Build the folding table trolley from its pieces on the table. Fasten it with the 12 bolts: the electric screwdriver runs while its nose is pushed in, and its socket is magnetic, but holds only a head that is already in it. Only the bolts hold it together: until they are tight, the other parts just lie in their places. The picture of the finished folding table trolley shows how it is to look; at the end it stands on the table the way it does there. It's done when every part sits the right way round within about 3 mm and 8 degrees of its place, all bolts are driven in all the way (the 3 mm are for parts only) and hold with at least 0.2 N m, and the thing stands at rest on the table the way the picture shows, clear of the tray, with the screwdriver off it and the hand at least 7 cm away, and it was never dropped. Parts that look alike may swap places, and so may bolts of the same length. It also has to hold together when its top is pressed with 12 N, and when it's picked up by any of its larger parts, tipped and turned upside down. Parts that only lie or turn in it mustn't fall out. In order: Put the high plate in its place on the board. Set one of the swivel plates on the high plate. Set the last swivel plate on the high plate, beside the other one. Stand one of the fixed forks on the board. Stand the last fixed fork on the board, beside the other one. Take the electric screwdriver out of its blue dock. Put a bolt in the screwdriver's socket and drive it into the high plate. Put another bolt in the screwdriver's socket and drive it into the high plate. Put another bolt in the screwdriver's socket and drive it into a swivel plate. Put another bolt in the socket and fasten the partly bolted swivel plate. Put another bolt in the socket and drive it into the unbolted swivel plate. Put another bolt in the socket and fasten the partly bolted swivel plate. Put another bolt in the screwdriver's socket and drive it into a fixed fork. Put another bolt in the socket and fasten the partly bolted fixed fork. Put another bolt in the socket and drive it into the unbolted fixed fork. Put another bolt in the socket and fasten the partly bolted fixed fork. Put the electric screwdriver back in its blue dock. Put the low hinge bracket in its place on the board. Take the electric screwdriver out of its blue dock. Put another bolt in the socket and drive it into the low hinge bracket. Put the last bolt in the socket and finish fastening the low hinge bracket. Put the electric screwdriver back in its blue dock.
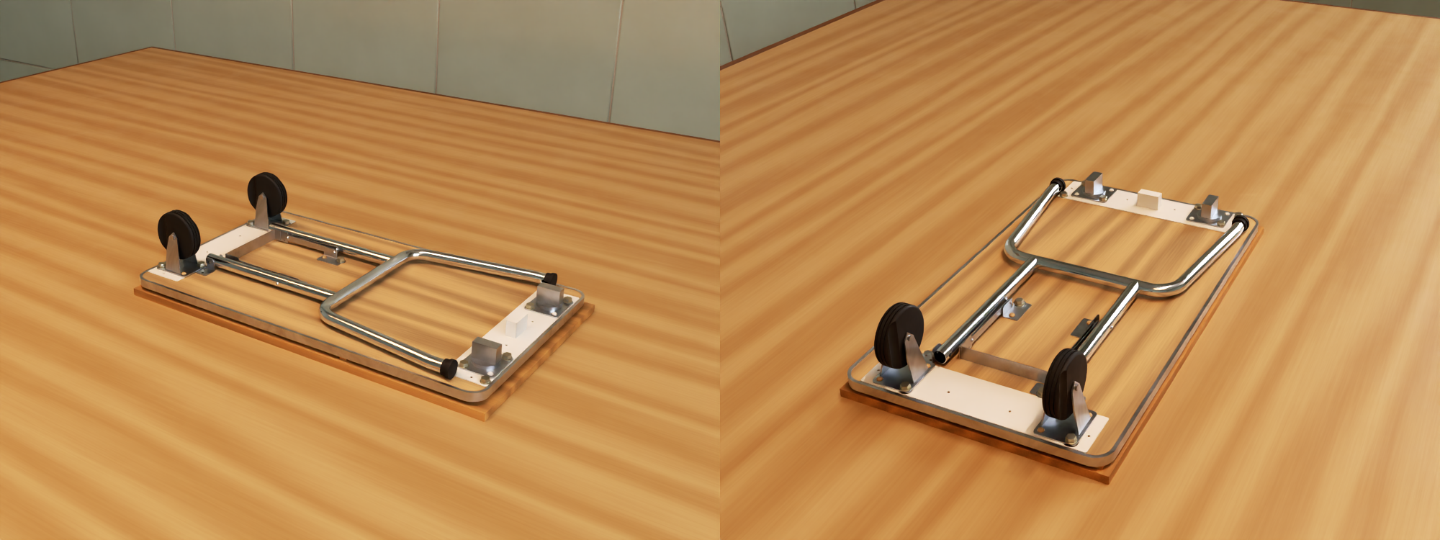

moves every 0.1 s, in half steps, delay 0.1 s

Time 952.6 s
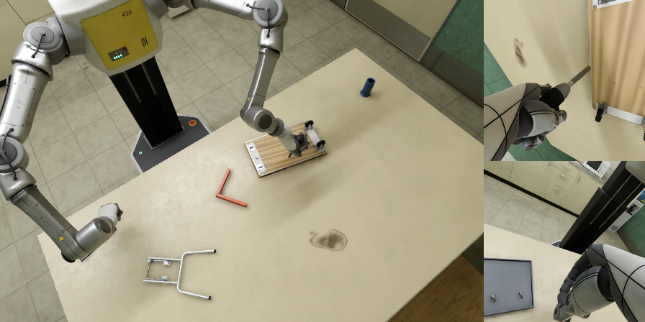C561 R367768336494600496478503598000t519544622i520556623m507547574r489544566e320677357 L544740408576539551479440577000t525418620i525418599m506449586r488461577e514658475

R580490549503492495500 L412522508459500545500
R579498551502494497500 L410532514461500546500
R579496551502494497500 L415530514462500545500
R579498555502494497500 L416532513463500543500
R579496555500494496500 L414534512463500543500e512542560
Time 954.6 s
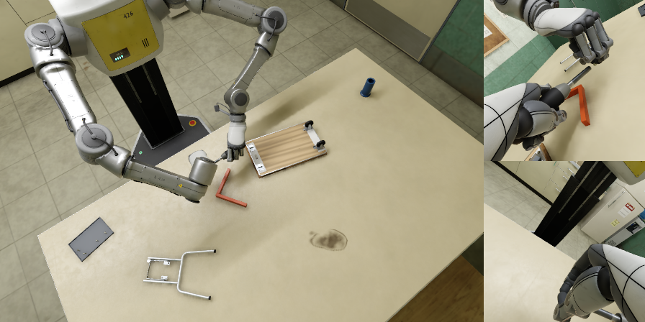C561 R446760384506600502458501591000t519544622i520556623m507547574r489544566e378686371 L478766404501599484506516599000t525418620i525418599m506449586r488461577e517696513

R502492504
R497496501
hold
hold
hold
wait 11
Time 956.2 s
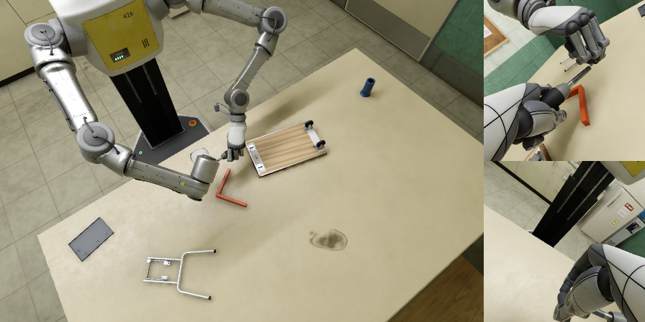C561 R447759384506600502458501591000t519544622i520556623m507547574r489544566e379685371 L478766404501599484506516599000t525418620i525418599m506449586r488461577e517696513

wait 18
R499500502
R501502503
R502500504
R504498505
R504496505
R500496504
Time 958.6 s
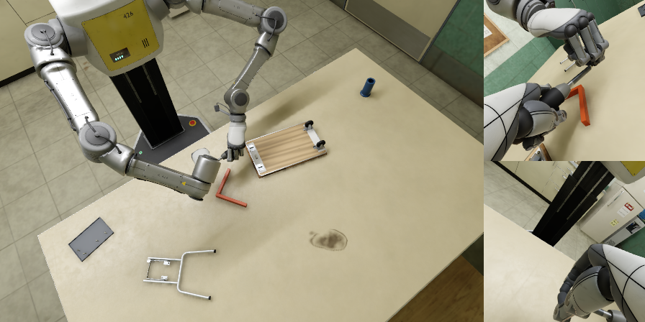C561 R448760385506600502458501591000t519544622i520556623m507547574r489544566e380685372 L478766404501599484506516599000t525418620i525418599m506449586r488461577e517696513

R498496503
hold
R499496502
R501496503
R500496504
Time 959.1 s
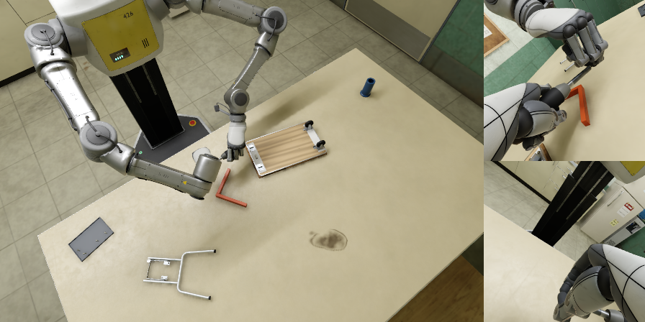C561 R449759385506600502458501591000t519544622i520556623m507547574r489544566e381685373 L478766404501599484506516599000t525418620i525418599m506449586r488461577e517696513

R498494503
R499496502495502497500 L496494502505498503500
R498498503483506489500 L493492507518496509500
R497498505473508483500 L489492510528494516500
R494498506469508482500 L489490510531492518500
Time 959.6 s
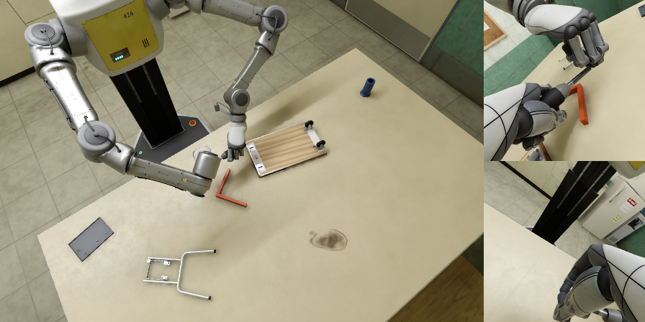C561 R449759386509600496460507591000t519544622i520556623m507547574r489544566e379683371 L478766405498599490504510599000t525418620i525418599m506449586r488461577e518692511

R494498506469508482500 L489488510531490518500
R496496507470508481500 L491486511531492515500
R496496507471508482500 L492486509531492515500
R494498506471508482500e495462492 L490488508531492518500e498442444
R497500505469508482500 L490488508531492518500
